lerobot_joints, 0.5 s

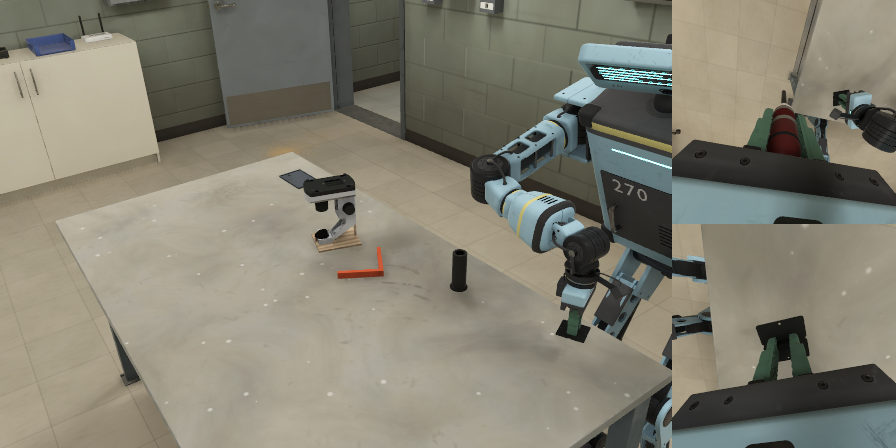R joints 103 5 -96 93 78 -84 -23, 415 57 88, 0 1 -100, 92 39 0, 17. L joints 138 57 -87 107 -70 108 -126, 437 298 384, 0 0 -100, 0 -100 0, 31. Torso joints 428. Base. Camera 1421 721 983, -45 -75 -48, -84 54 -6
{"right_j1.pos": 103.1, "right_j2.pos": 4.6, "right_j3.pos": -96.0, "right_j4.pos": 93.3, "right_j5.pos": 78.3, "right_j6.pos": -83.7, "right_j7.pos": -23.1, "right_grip.pos": 15, "left_j1.pos": 138.2, "left_j2.pos": 57.1, "left_j3.pos": -86.7, "left_j4.pos": 107.3, "left_j5.pos": -69.6, "left_j6.pos": 108.1, "left_j7.pos": -125.9, "left_grip.pos": 28, "t1.pos": 428.5, "forward.pos": 0.0, "left.pos": 0.0, "turn_left.pos": 0.0}

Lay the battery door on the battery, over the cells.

{"right_j1.pos": 112.2, "right_j2.pos": 3.4, "right_j3.pos": -86.5, "right_j4.pos": 86.3, "right_j5.pos": 87.7, "right_j6.pos": -92.9, "right_j7.pos": -3.6, "right_grip.pos": 11, "left_j1.pos": 138.3, "left_j2.pos": 57.1, "left_j3.pos": -86.6, "left_j4.pos": 107.3, "left_j5.pos": -69.6, "left_j6.pos": 108.2, "left_j7.pos": -125.9, "left_grip.pos": 19, "t1.pos": 428.4, "forward.pos": 0.1, "left.pos": -0.1, "turn_left.pos": 0.0}
